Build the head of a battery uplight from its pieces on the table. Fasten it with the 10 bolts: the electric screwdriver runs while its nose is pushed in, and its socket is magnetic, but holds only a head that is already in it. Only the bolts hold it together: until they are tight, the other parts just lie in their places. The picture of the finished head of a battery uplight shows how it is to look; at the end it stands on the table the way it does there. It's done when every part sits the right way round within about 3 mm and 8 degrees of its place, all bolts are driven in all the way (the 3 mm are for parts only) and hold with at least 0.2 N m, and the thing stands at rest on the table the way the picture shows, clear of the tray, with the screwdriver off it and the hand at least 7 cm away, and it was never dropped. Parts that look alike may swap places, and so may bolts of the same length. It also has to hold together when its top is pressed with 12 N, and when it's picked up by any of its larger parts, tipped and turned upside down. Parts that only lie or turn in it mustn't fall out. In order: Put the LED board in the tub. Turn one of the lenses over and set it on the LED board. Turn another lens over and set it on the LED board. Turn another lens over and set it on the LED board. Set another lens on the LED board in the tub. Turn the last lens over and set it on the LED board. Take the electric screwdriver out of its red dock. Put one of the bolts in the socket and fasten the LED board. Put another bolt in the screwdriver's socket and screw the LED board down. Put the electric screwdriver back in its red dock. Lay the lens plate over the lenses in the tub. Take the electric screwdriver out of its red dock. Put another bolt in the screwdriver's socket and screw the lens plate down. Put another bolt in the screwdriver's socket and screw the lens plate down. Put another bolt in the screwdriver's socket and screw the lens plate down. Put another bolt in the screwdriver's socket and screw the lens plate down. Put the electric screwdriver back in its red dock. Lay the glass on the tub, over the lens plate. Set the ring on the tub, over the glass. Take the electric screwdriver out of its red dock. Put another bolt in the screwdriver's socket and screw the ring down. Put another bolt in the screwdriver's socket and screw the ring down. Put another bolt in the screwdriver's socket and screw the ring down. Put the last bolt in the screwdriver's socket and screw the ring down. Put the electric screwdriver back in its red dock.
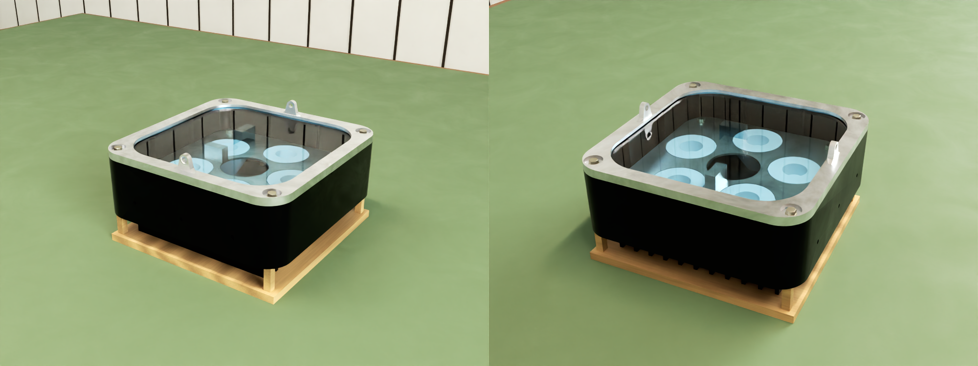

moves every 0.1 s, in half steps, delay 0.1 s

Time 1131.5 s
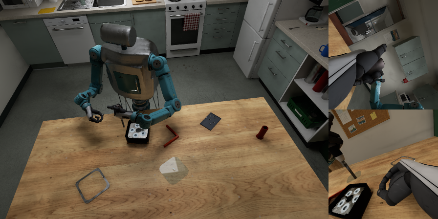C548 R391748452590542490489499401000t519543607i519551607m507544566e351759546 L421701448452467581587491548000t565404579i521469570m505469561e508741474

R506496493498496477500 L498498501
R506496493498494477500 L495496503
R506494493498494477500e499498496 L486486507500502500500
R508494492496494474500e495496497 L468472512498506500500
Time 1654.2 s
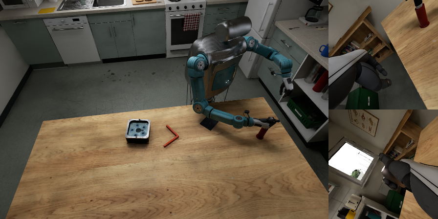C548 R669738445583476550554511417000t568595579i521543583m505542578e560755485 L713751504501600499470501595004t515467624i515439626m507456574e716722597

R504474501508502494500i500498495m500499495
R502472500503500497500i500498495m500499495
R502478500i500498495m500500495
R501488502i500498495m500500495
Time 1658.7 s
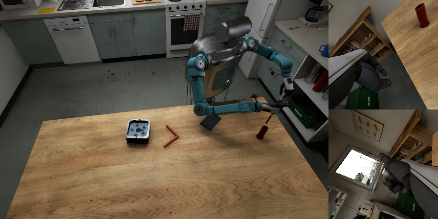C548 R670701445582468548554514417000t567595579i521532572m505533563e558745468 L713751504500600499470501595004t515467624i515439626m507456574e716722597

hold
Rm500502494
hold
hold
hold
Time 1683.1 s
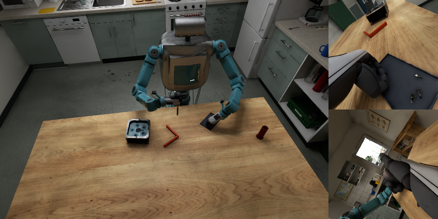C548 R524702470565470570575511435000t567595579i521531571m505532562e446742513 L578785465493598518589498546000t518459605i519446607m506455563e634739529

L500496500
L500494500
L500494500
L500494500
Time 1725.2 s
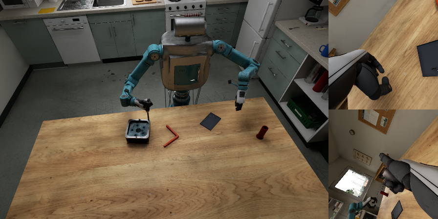C548 R479717466592472526530511405000t567595579i521531570m505532561e428745546 L620750473500600499514501599006t518468607i518438608m506456574e663721556

R500492502
hold
hold
hold
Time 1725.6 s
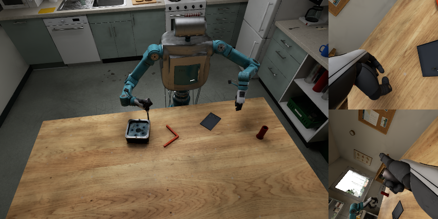C548 R478715466592471526530511405000t567595579i521531570m505532561e428745547 L620750473500600499514501599006t518468607i518438608m506456574e663721556

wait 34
R500500498
R500502498
R502504499
R502504500
R500502500
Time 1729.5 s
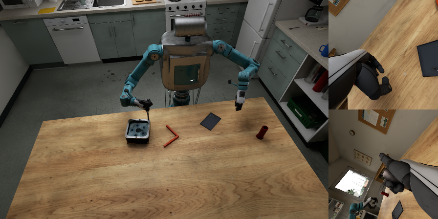C548 R479716465592471526530511405000t567595579i521531570m505532561e428745546 L620750473500600499514501599006t518468607i518438608m506456574e663721556

hold
hold
R500498498
R502500499
R502500500
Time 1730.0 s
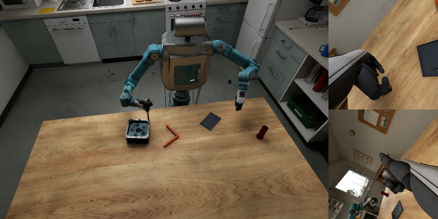C548 R479716465592471526530511405000t567595579i521531570m505532561e428745546 L620750473500600499514501599006t518468607i518438608m506456574e663721556

R501500502
R499500504
hold
R500500500
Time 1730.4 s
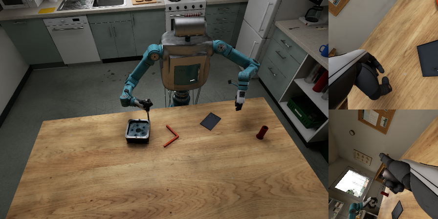C548 R479717466592471526530511405000t567595579i521531570m505532561e428745547 L620750473500600499514501599006t518468607i518438608m506456574e663721556

R500500498
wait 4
R500500500
hold
hold
hold
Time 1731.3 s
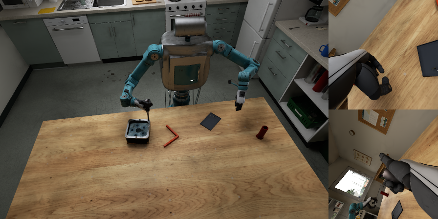C548 R479717465592471526530511405000t567595579i521531570m505532561e428745546 L620750473500600499514501599006t518468607i518438608m506456574e663721556

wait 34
R500500500
R500500498
hold
hold
R502500499
hold
R500498498
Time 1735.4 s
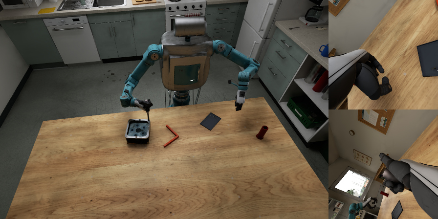C548 R479717465592471526530511405000t567595579i521531570m505532561e428746546 L620750473500600499514501599006t518468607i518438608m506456574e663721556

R500498498
hold
R500500502
hold
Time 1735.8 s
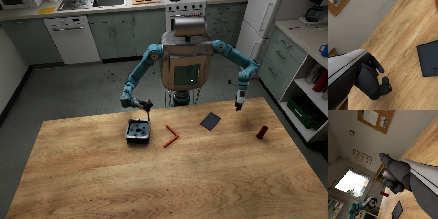C548 R479717465592471526530511405000t567595579i521531570m505532561e428745546 L620750473500600499514501599006t518468607i518438608m506456574e663721556

R500500502
R500502502
R500504500
hold
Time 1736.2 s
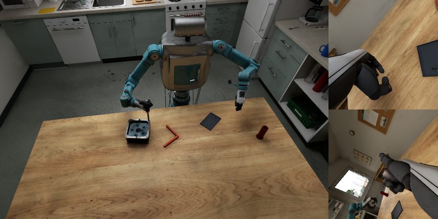C548 R479718465592471526530511405000t567595579i521531570m505532561e428746546 L620750473500600499514501599006t518468607i518438608m506456574e663721556

hold
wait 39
R498498500
hold
R500498500
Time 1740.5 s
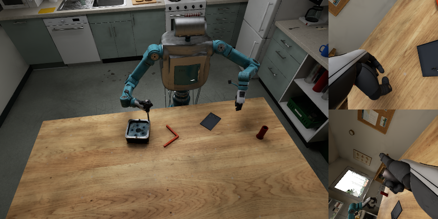C548 R479718465592471526530511405000t567595579i521531570m505532561e428746546 L620750473500600499514501599006t518468607i518438608m506456574e663721556

hold
R502500500
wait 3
R502500499
hold
R500500500
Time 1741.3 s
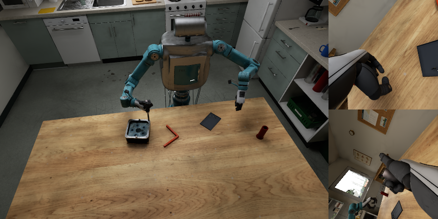C548 R479718465592471526530511405000t567595579i521531570m505532561e429746546 L620750473500600499514501599006t518468607i518438608m506456574e663721556

R500500502
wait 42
R500502500
R500504500
R502506500
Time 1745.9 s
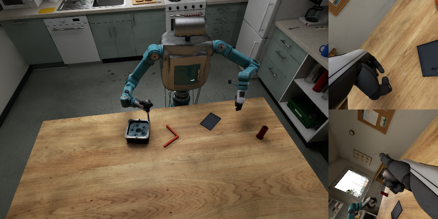C548 R479718465592471526530511405000t567595579i521531570m505532561e429746546 L620750474500600499514501599006t518468607i518438608m506456574e663721556

R502508500
R502510500
R502510500
R502510500
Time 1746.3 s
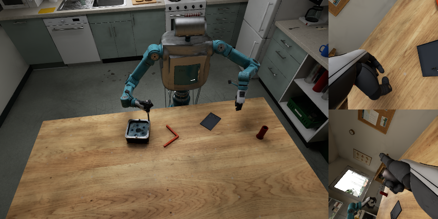C548 R480718465592472526530511405000t567595579i521531570m505532560e429746546 L620750474500600499514501599006t518468607i518438608m506456574e663721556

R502510500
hold
hold
R498508500
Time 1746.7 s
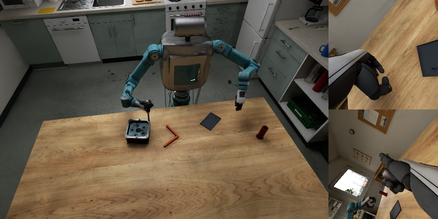C548 R480719465593473526530511405000t567595579i521531570m505532560e429746546 L620750474500600499514501599006t518468607i518438608m506456574e663721556

hold
hold
R500508498
hold
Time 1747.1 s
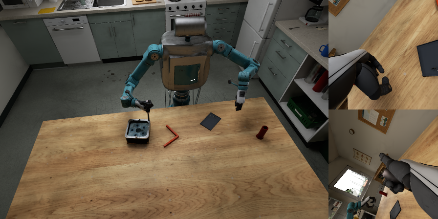C548 R480719465593473526530511405000t567595579i521531570m505532560e429746546 L620750474500600499514501599006t518468607i518438608m506456574e663721556

hold
hold
R500508500
hold
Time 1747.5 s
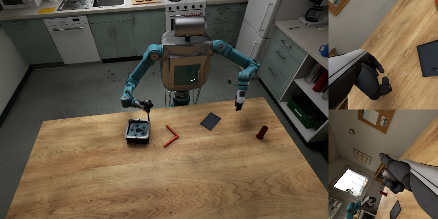C548 R480719465593473526530511405000t567595579i521531570m505532560e429746546 L620750474500600499514501599006t518468607i518438608m506456574e663721556

hold
hold
hold
hold
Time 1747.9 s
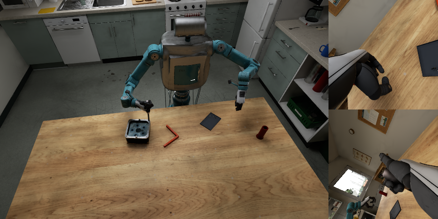C548 R480719465593473526530511405000t567595579i521531570m505532560e429746546 L620750474500600499514501599006t518468607i518438608m506456574e663721556

hold
R498508500
hold
hold
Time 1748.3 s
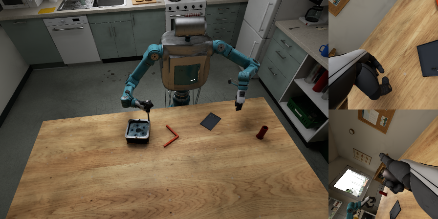C548 R480719466593473526530511405000t567595579i521531570m505532560e429746546 L620750474500600499514501599006t518468607i518438608m506456574e663721556

hold
hold
hold
R500508498
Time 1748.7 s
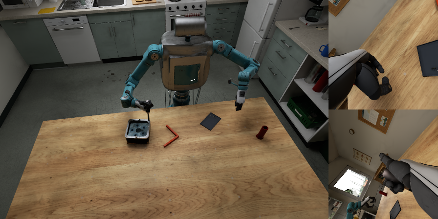C548 R480719466593473526530511405000t567595579i521531570m505532560e429746546 L620750474500600499514501599006t518468607i518438608m506456574e663721556

hold
hold
hold
R498508500
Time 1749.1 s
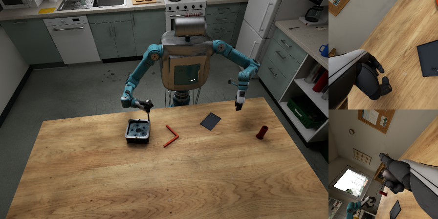C548 R480720465593473526530511405000t567595579i521531570m505532560e429746546 L620750474500600499514501599006t518468607i518438608m506456574e663721556

hold
R500508500
hold
hold
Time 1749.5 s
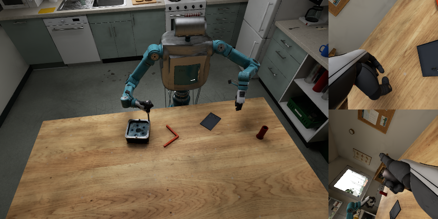C548 R480720466593473526530511405000t567595579i521530569m505532560e429746547 L620750474500600499514501599006t518468607i518438608m506456574e663721556

hold
R499508498
hold
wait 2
R500508500
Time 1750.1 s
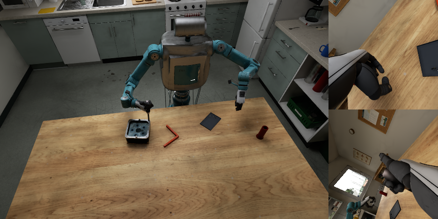C548 R480720466593473526530510405000t567595579i521531570m505532560e429746546 L620750474500600499514501599006t518468607i518438608m506456574e663721556

hold
hold
R498510500
hold
hold
R500508498
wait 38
R498504500
R497500497
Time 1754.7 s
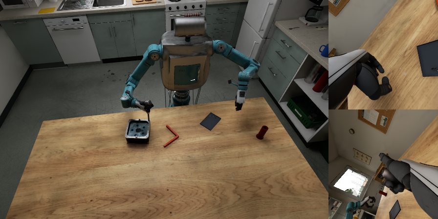C548 R480720466593473526530510405000t567595579i521531570m505532560e429746546 L620750474500600499514501599006t518468607i518438608m506456574e663721556

R495496497
R495490497
R496482499500500498500
R498470500
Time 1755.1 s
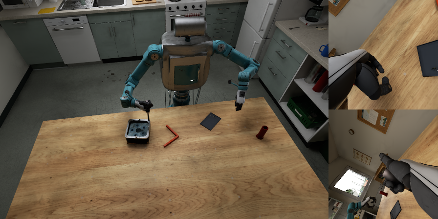C548 R479718465592472526530511405000t567595579i521531570m505532560e429746546 L620750473500600499514501599006t518468607i518438608m506456574e663721556

R500466500
R500474500e486488497
hold
hold
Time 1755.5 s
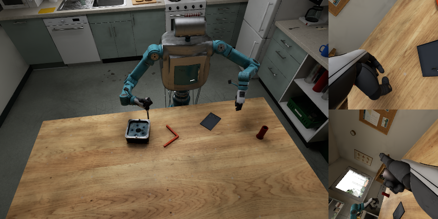C548 R479712465592471526530511405000t567595579i521531570m505532560e427744545 L620750473500600499514501599006t518468607i518438608m506456574e663721556

hold
R500500500500500500500
hold
hold
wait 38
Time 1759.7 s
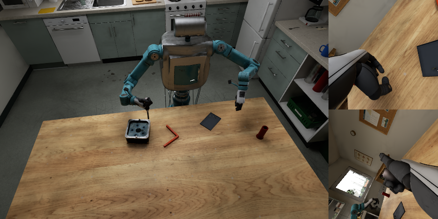C548 R479713465592471526530511405000t567595579i521531570m505532560e427744545 L620750473500600499514501599006t518468607i518438608m506456574e663721556

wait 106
R502492500 L494506500500504500500
R502482500 L485514500501508502500
R512472501500496502500 L470530505504514507500
R530466504500490502500 L452546508506522510500
R554470506500482500500 L438556509508528510500
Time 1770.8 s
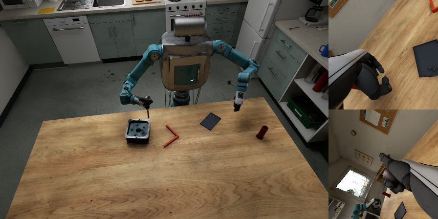C548 R480709465592471527531511406000t567595579i521531570m505532560e426743544 L616754474497600501520499598006t518468607i518438608m506456574e662723556

R574482509498476500500 L434562508510530511500
R584490509498472500500 L432562507509530513500
R589490508500470500500 L433560505510528511500
R591490507500470502500 L443556506508522508500
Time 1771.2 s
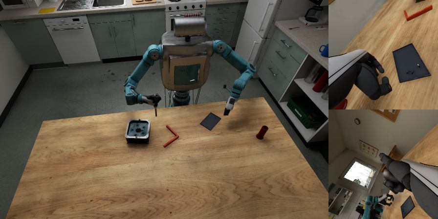C548 R494705467586471543547510412000t567595579i521531570m505532560e429743535 L602767476490599509541496591006t518468607i518438608m506456574e656731553

R593490507498470501500 L458550504505516505500
R591492509498470500500 L476538504503510505500
R586492510498472500500 L491522502501504502500
R570494508498478501500 L498512501
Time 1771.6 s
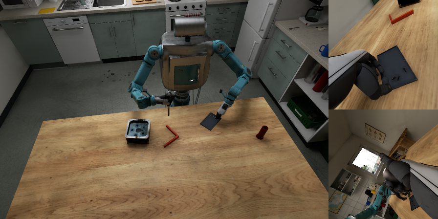C548 R514703469573471562566509426000t567595579i521531570m505532560e440744521 L592777478487598515553494585006t518468607i518438608m506456574e651736550

R548496504500484502500
R526498503500492502500
hold
hold
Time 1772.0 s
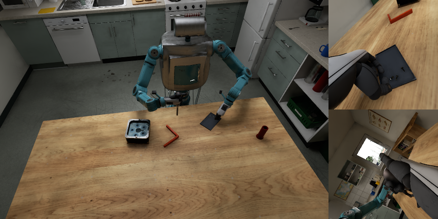C548 R525702471564471571575509435000t567595579i521531570m505532560e448743513 L592779478487598516553494584006t518468607i518438608m506456574e650737550

hold
hold
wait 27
L498504501
L497510503500498500500
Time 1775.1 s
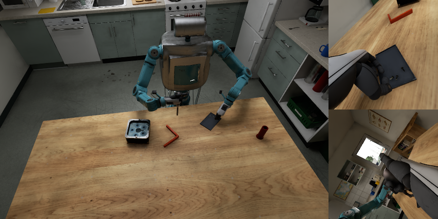C548 R525702471565472571575509435000t567595579i521531570m505532560e448743513 L592779478487598515553494584006t518468607i518438608m506456574e650737550

L495518505500496500500
L494522507
L495524505500498500500
L497522503500498500500
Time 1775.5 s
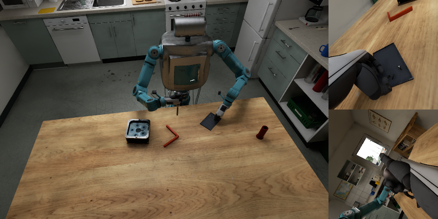C548 R525702471565472571575509435000t567595579i521531570m505532560e448743513 L591783479487598515552494585006t518468607i518438608m506456574e650738551

L498514501
L500508500
hold
hold
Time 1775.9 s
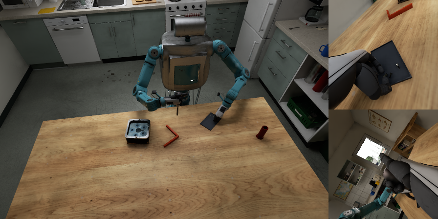C548 R525702471565472571575509435000t567595579i521531570m505532560e448743513 L590786479487598515551494586006t518468607i518438608m506456574e649739552

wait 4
Li500501500
L500502500
hold
Lt500499500i500502500
L500504502t500499499i500501499
Lt500496498i500503498m500500498
L500502502t500496498i500504499m500500497
L500500500m500500497
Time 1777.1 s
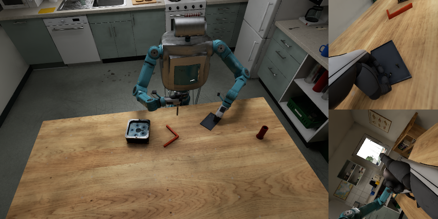C548 R525702471565471571575509435000t567595579i521531570m505532560e448743513 L590786479487598515551494586002t518465605i518441606m506456573e649740552

L500500500i500502500m500500497
Lt500499500m500500497
L500502500t500498500i500501500m500500497
Li500502500m500500497
Lt500498500m500500497
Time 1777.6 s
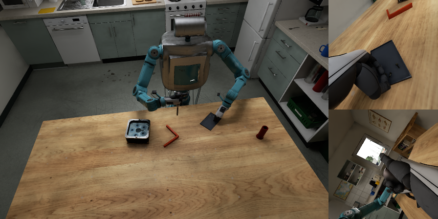C548 R525702471565472571575509435000t567595579i521531570m505532560e448743513 L590786479487598515551494586000t518463605i519444606m507456568e649740552

L500502500m500500497
Lt500498500i500502500
Lm500499498
Lt500498500i500502500
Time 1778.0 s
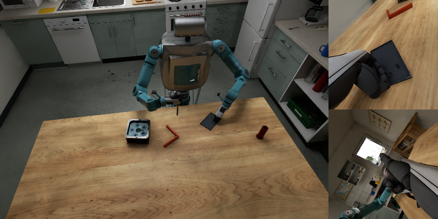C548 R525702471565472571575509435000t567595579i521531570m505532560e448743513 L590786479487598515551494586000t518461605i519446606m507456565e649740552

hold
Lt500498499
Lt500497499i500502499m500500499
hold
